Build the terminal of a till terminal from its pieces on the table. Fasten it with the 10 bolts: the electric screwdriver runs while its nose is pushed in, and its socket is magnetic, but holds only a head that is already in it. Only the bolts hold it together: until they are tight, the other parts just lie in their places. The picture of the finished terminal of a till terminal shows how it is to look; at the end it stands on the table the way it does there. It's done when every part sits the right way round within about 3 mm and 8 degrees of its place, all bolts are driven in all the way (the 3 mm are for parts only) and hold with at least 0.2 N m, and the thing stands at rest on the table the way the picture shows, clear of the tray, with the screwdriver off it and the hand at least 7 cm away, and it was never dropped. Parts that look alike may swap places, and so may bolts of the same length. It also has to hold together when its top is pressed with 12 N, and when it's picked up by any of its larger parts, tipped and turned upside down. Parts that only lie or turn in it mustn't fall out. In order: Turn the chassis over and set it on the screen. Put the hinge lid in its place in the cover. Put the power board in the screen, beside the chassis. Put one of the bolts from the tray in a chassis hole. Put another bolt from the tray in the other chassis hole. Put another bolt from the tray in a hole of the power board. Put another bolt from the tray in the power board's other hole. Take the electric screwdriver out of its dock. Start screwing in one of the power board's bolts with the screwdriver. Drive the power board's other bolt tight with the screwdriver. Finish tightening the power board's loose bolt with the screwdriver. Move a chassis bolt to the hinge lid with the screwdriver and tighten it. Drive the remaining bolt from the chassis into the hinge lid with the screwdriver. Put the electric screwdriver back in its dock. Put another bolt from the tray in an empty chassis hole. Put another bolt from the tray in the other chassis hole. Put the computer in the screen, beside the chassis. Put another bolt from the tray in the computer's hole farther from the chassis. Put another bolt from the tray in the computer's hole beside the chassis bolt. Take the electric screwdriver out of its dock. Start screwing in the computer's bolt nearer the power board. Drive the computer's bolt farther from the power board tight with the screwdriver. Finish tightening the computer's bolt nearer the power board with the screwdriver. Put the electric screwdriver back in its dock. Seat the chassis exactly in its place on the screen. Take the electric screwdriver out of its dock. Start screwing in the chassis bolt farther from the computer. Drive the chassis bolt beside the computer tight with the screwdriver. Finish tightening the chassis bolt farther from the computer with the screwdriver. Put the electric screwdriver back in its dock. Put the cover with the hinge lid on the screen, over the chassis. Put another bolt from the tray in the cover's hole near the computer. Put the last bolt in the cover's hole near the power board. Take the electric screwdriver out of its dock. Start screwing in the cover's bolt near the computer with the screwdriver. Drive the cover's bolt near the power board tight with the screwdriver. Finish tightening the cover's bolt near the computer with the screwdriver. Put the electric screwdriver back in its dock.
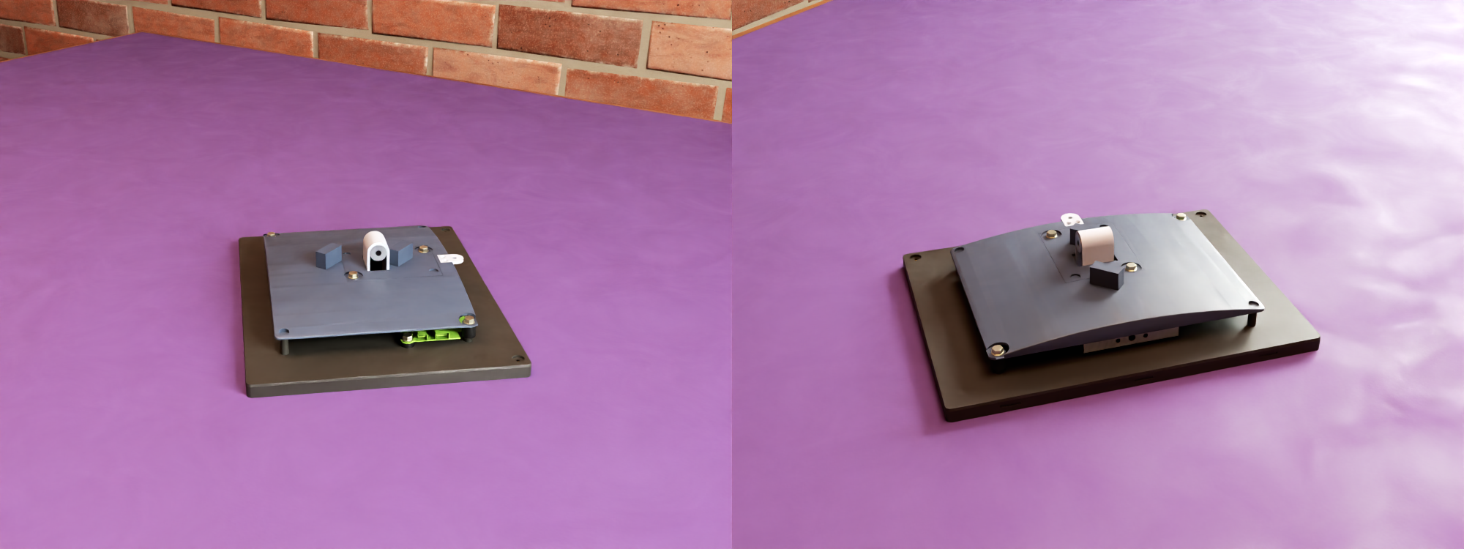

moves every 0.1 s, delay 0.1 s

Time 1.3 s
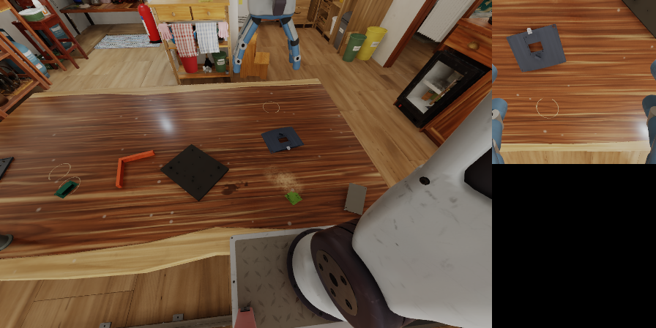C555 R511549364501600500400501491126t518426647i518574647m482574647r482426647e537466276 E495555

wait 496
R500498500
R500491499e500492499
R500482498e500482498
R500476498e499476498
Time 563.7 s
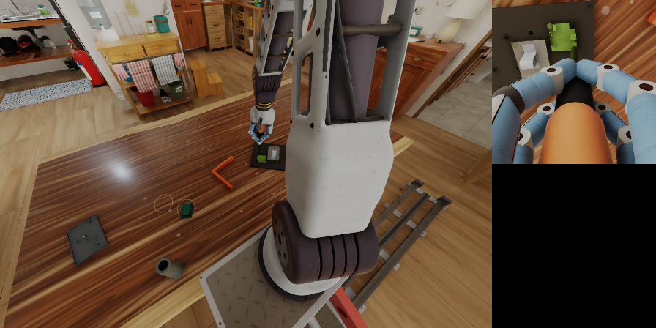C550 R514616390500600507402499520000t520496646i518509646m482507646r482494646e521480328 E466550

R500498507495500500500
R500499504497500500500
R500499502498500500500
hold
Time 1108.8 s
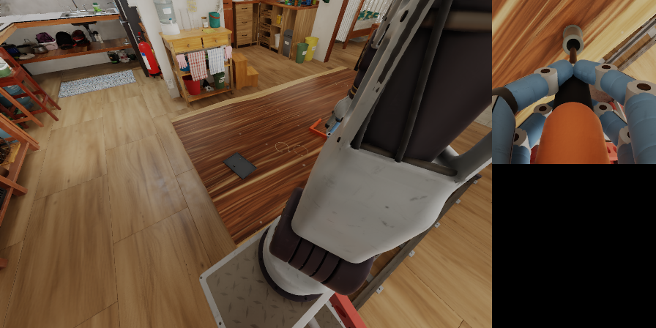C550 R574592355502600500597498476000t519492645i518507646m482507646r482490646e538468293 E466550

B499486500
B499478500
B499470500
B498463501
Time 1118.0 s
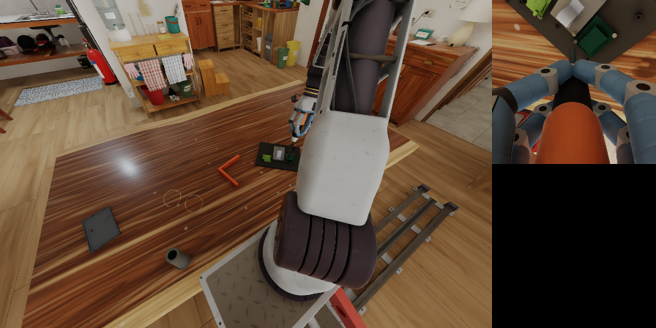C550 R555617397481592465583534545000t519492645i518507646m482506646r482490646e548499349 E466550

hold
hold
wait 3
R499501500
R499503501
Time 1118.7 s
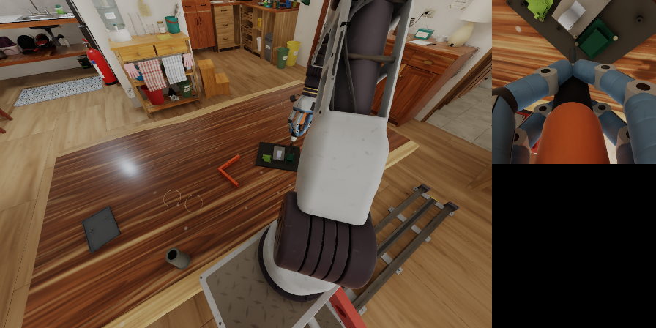C550 R554617398481592465583534545000t519492645i518507646m482506646r482490646e548499349 E466550

R499506501
R500507501e499507501
R500507500
R500506499
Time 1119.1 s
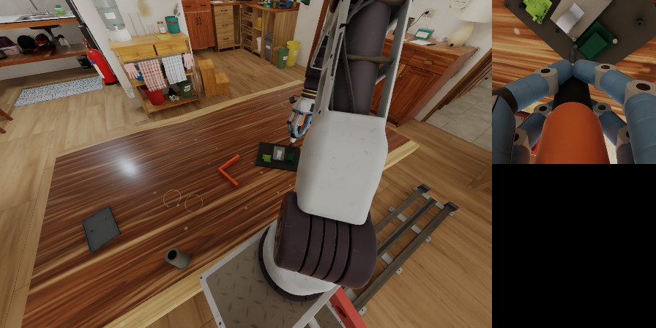C550 R554618397481592465583534545000t519493645i518507646m482506646r482490646e548500350 E466550

R502502499e499504499
hold
R500500500
hold
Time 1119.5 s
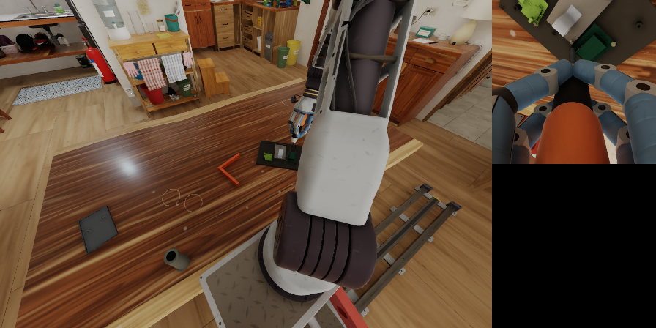C550 R555617396481592465583534545000t519493645i518507646m482506646r482490646e548498348 E466550

hold
hold
R500499500
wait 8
R500501500
hold
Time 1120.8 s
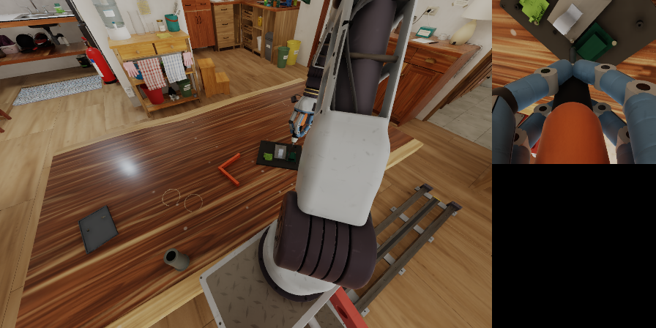C550 R555617396481592465583534545000t519493645i518507646m482506646r482490646e548499349 E466550

hold
hold
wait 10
R501499502499500501500
R501499503498499501500
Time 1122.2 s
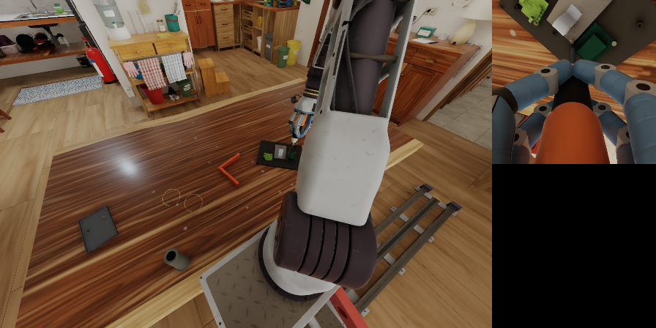C550 R555618396481592465583534545000t519493645i518507646m482506646r482490646e548499349 E466550

hold
hold
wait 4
R500500500
hold
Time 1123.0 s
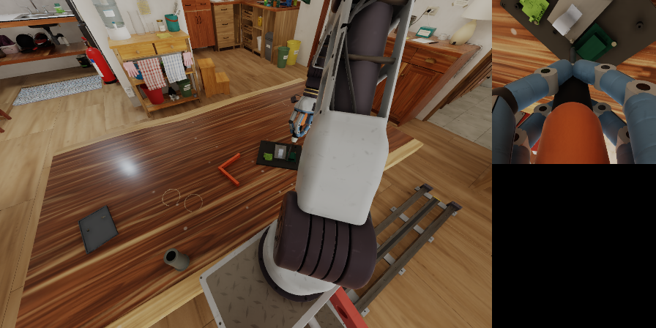C550 R555617397480591463582536545000t519493645i518507646m482506646r482490646e548500350 E466550

hold
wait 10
R500500500
hold
R500499500
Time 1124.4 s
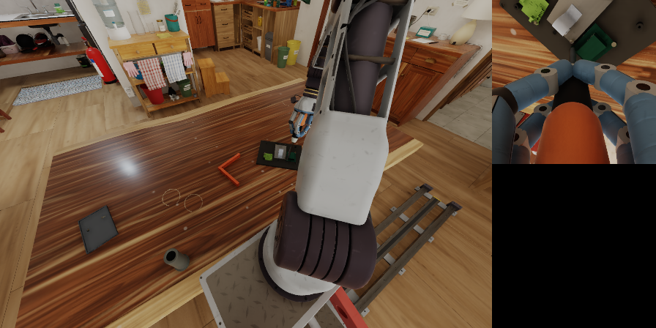C550 R555618397480591463582536545000t519493645i518507646m482506646r482490646e548500350 E466550

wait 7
R500501500
R500502501
R500502500
hold
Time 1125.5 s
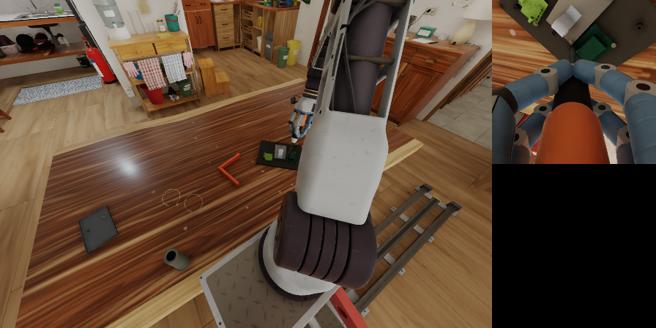C550 R555619397480591463582536545000t519493645i518507646m482506646r482490646e548501351 E466550

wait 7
R501500500
hold
R500500500
hold
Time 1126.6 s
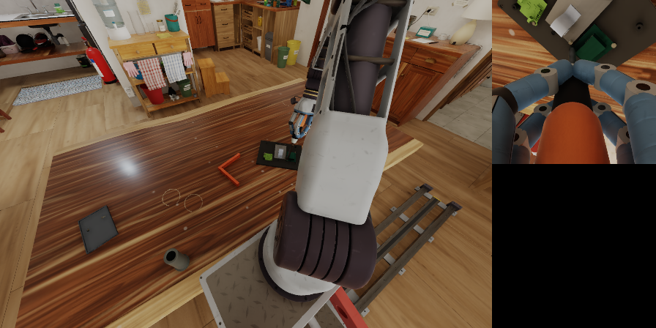C550 R555619397480591463582536545000t519493645i518506646m482506646r482490646e549501351 E466550

hold
hold
hold
hold
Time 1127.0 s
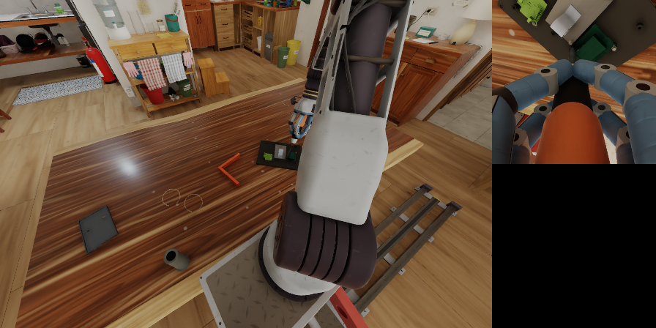C550 R555619397480591463582536545000t519493645i518506646m482506646r482490646e549501351 E466550

hold
hold
hold
hold
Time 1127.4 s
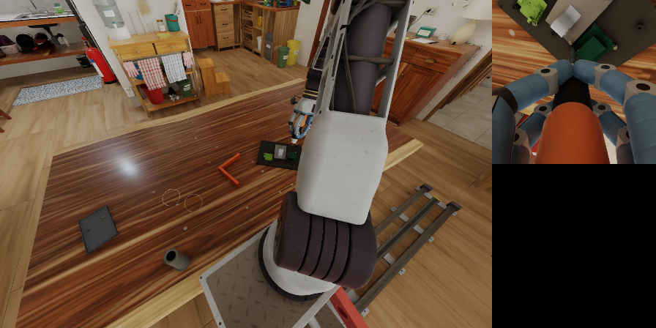C550 R555619397480591463582536545000t519493645i518506646m482506646r482490646e549501351 E466550

Rt499510495
hold
R500498499501500500500
R499498498502500499500
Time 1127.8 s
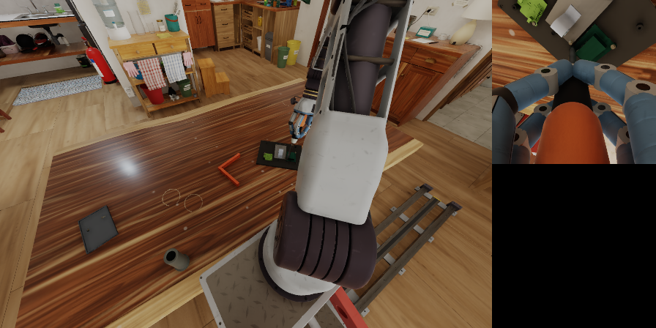C550 R555619397480591463582536545000t519493645i518506646m482506646r482490646e548501350 E466550

R498497497503500498500
R498497497504500498500
R497496495505500498500
R496496494505500497500
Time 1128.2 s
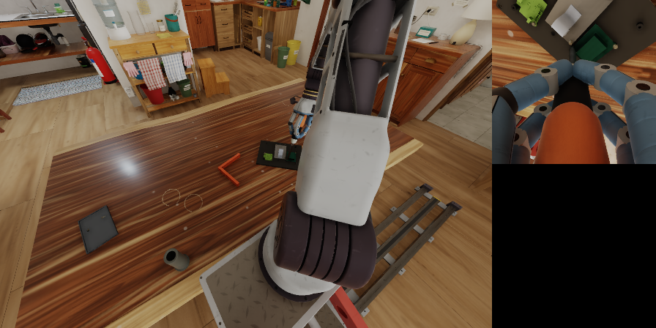C550 R555618396482593467583533546000t519493645i518506646m482506646r482490646e547498348 E466550

R495496493506500497500
R495496492507500497500
R495496491507500496500
R495496490507500496500
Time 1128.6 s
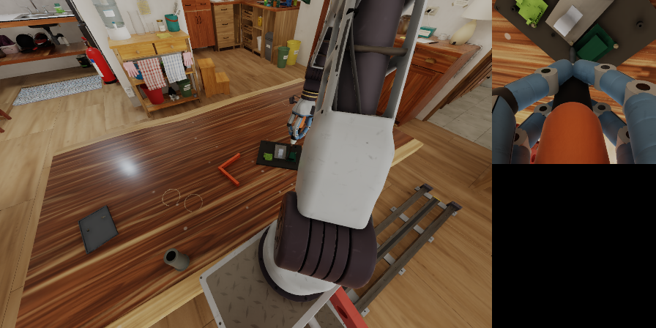C550 R553617393487596476584524549000t519493645i518506646m482506646r482490646e544491341 E466550

R495496490507500496500
R495496490507500496500
R495496491507500496500
R496497492507500497500
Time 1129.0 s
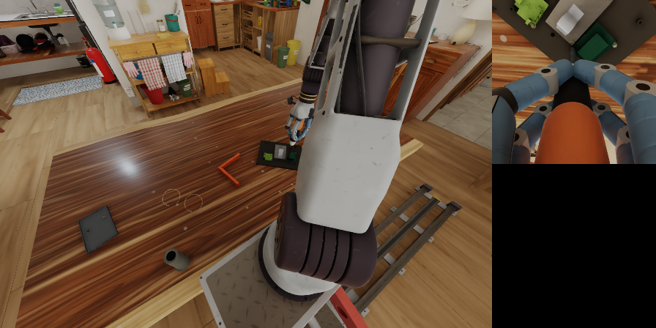C550 R551616389492599485585515551000t519493645i518506646m482506646r482490646e542486335 E466550

R496498493506500497500
R497498492506500497500i500484492
R497498492506500497500
R498498493505500497500
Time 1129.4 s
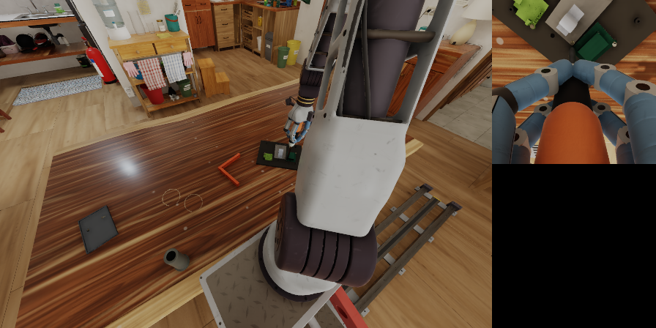C550 R549616386497600496585505552000t519493645i518506646m482506646r482490646e539481328 E466550

R497499495504500497500
R497499495503500498500
R498499496502500499500
R499499498
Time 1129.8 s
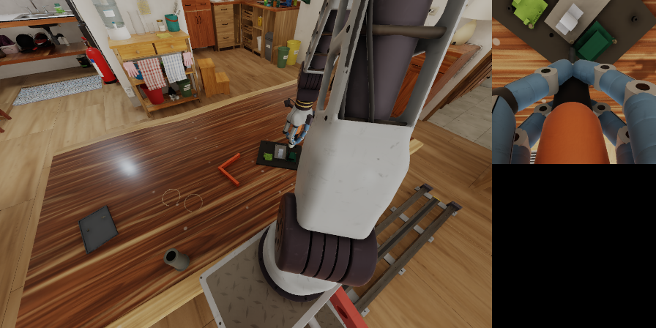C550 R548616384500600501585500552000t519493645i518506646m482506646r482490646e537479326 E466550

hold
hold
hold
hold
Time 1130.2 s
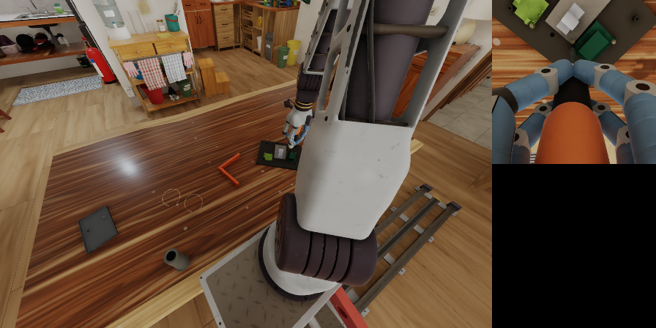C550 R548616384500600502586499552000t519493645i518506646m482506646r482490646e537479325 E466550

hold
hold
hold
hold
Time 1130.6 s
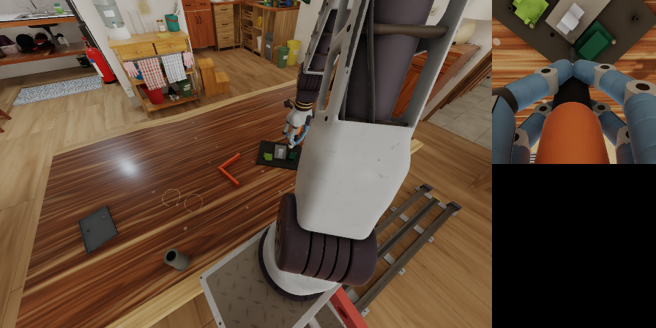C550 R548616384500600501586499552000t519493645i518506646m482506646r482490646e537479325 E466550

hold
hold
hold
hold
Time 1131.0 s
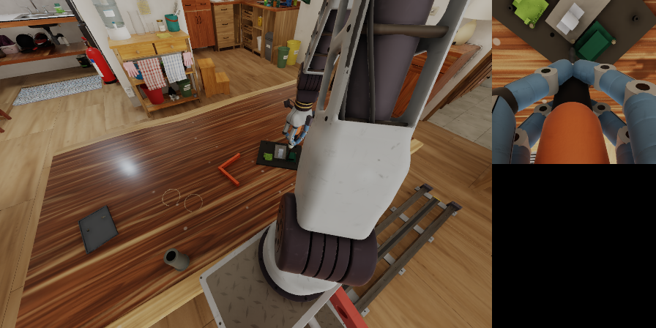C550 R548616384500600501586499552000t519493645i518506646m482506646r482490646e537479325 E466550

hold
hold
hold
hold
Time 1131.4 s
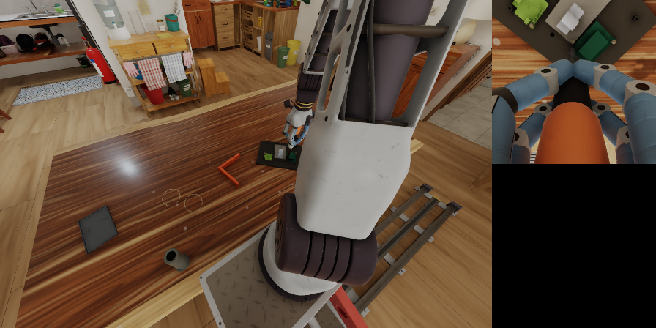C550 R548616384500600501586499552000t519493645i518506646m482506646r482490646e537479325 E466550

hold
hold
hold
hold
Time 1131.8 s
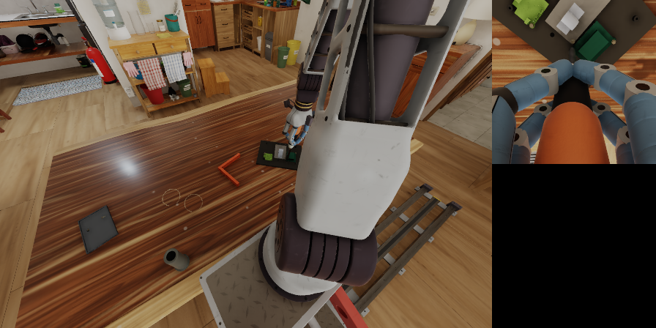C550 R548616384500600501586499552000t519493645i518506646m482506646r482490646e537479325 E466550

R501499500
hold
hold
hold
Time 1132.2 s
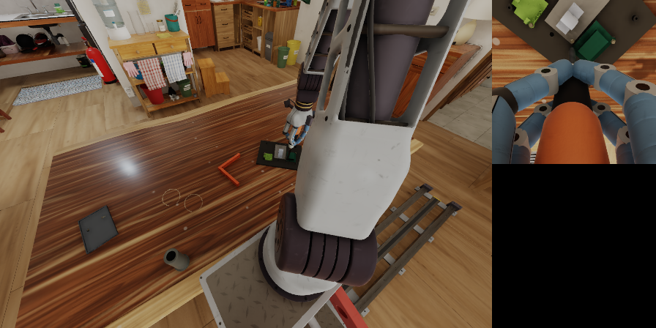C550 R548616384500600501586499552000t519493645i518506646m482506646r482490646e537479325 E466550

hold
hold
hold
hold
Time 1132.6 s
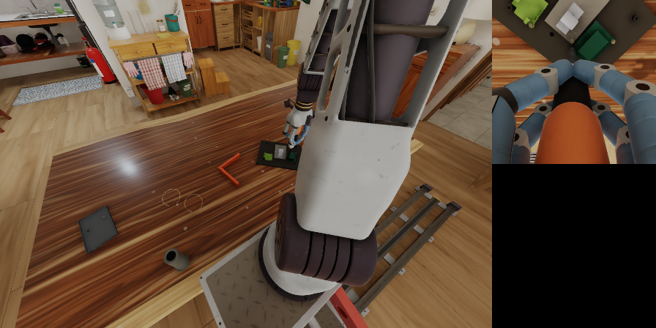C550 R548616384500600501586499552000t519493645i518506646m482506646r482490646e537479325 E466550

hold
hold
hold
hold
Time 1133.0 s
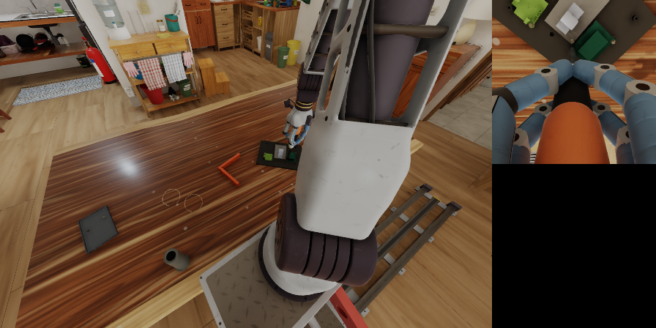C550 R548616384500600501586499552000t519493645i518506646m482506646r482490646e537479325 E466550

hold
hold
hold
hold
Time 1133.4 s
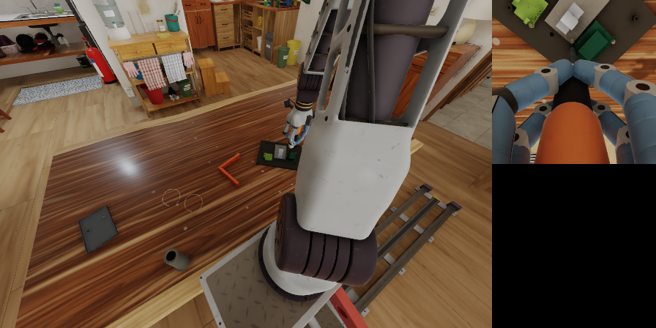C550 R548616384500600501586499552000t519493645i518506646m482506646r482490646e537479325 E466550

hold
hold
hold
hold
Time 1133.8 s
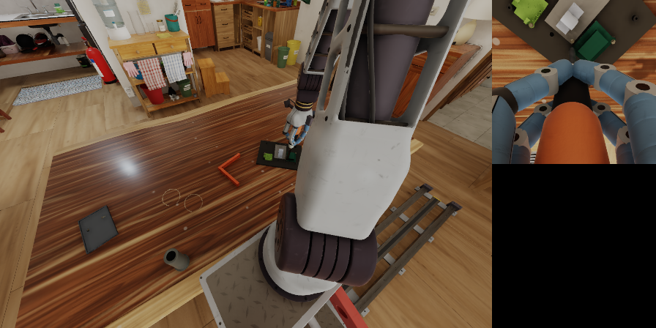C550 R548616384500600501586499552000t519493645i518506646m482506646r482490646e537479325 E466550

hold
R500500500
hold
R500499500
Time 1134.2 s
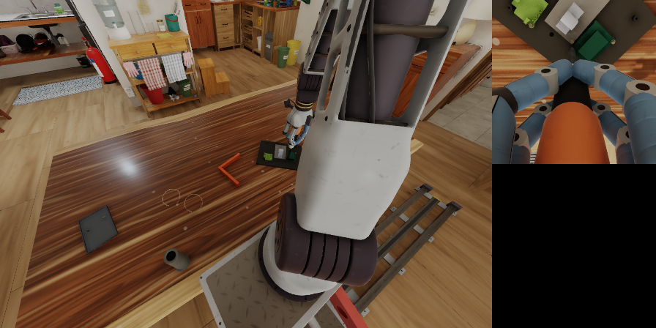C550 R548616384500600501586499552000t519493645i518506646m482506646r482490646e537479325 E466550

hold
hold
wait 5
R499502500
R499504500
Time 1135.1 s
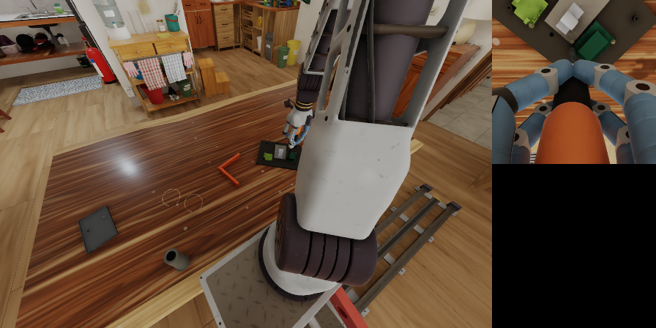C550 R548616384500600501586499552000t519493645i518506646m482506646r482490646e537479325 E466550

R500504500
hold
hold
R500502499
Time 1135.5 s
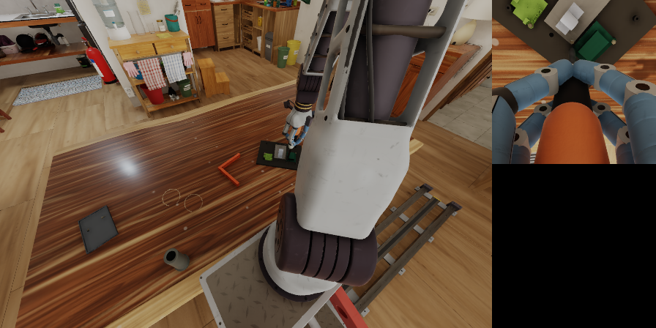C550 R548616384501600501586499552000t519493645i518506646m482506646r482490646e537479326 E466550

hold
hold
hold
hold
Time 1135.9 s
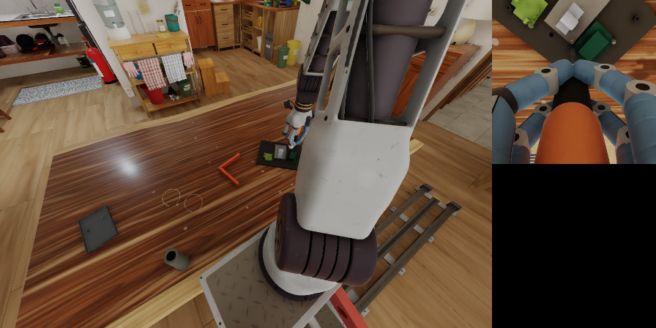C550 R548616384501600502586499552000t519493645i518506646m482506646r482491646e537479326 E466550

hold
hold
hold
hold
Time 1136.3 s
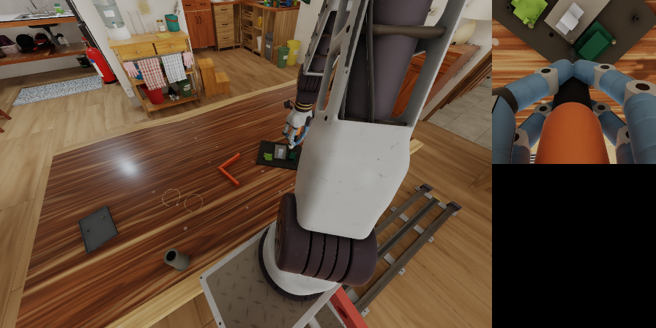C550 R548616384500600502586499552000t519493645i518506646m482506646r482491646e537479326 E466550

hold
hold
hold
hold
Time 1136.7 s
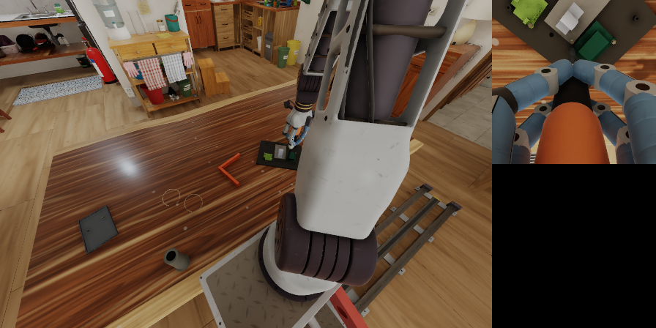C550 R548616384500600502586499552000t519493645i518506646m482506646r482491646e537479326 E466550

hold
hold
R500503500
hold
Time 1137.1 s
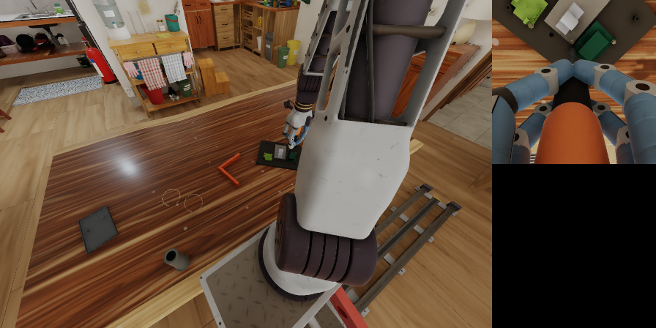C550 R548616384500600502586499552000t519493645i518506646m482506646r482491646e537479326 E466550

hold
hold
hold
hold
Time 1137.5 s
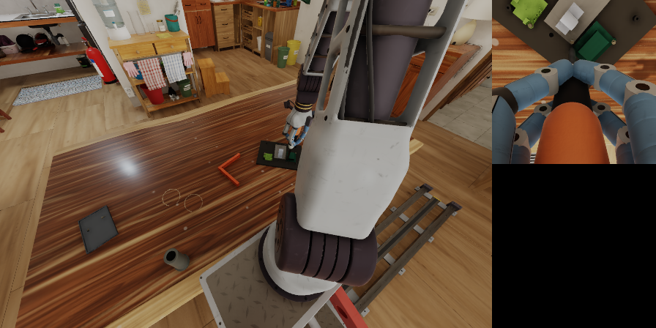C550 R548617384500600501586499552000t519493645i518506646m482506646r482491646e537479326 E466550

hold
hold
hold
hold
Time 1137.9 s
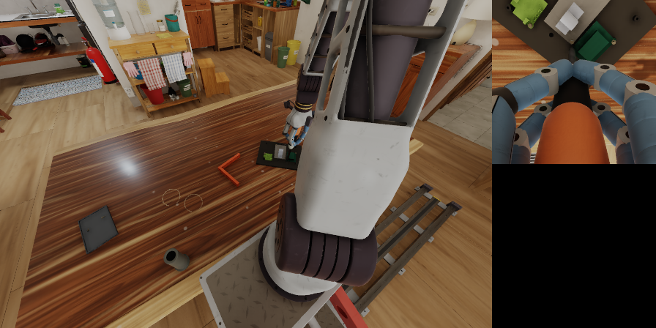C550 R548617384500600501586499552000t519493645i518506646m482506646r482491646e537479326 E466550

R500503500
hold
hold
hold
